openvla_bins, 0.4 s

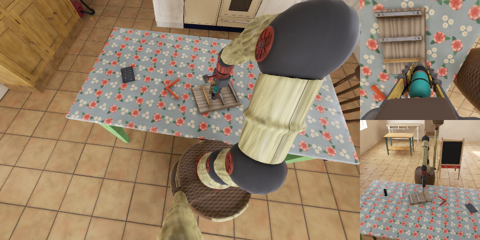R 207 -154 841, 2 40 92, 23 89 -39, 34. Base. Camera 1632, 0 -41 -91

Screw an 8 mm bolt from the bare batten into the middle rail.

127 128 129 128 128 128 0 128 128 128
